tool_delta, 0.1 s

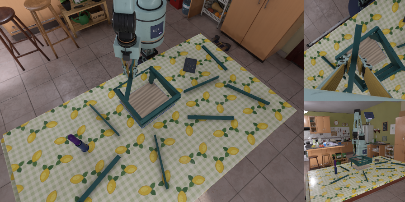R -121 783 634, -3 100 0, 99 3 -10, 25. Base. Camera 1050, 0 87 50, 100 0 0

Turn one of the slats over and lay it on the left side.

R516510510500501528475
